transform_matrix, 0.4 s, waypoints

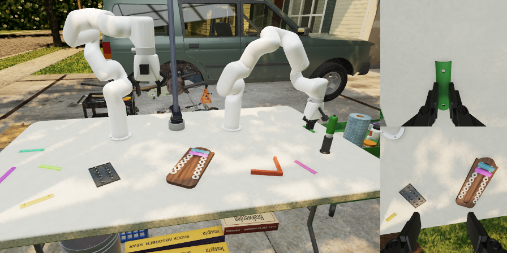R 347 -151 1094, 0 0 -100, 20 98 0, 73. L 165 787 788, 0 0 -100, 8 -100 0, 17. Camera 1308 -144 1360, -90 16 -41, 17 99 0
right matrix: -0.979 0.202 0.001 0.347 0.202 0.979 0.000 -0.151 -0.001 0.000 -1.000 1.094; gripper: 0.073
left matrix: 0.996 0.084 -0.002 0.165 0.084 -0.996 0.001 0.787 -0.002 -0.002 -1.000 0.788; gripper: 0.017

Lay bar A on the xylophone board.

right matrix: -0.910 0.415 0.003 0.332 0.415 0.910 0.000 -0.146 -0.003 0.001 -1.000 1.103; gripper: 0.030
left matrix: 0.995 0.097 -0.003 0.171 0.097 -0.995 -0.005 0.773 -0.003 0.005 -1.000 0.784; gripper: 0.016
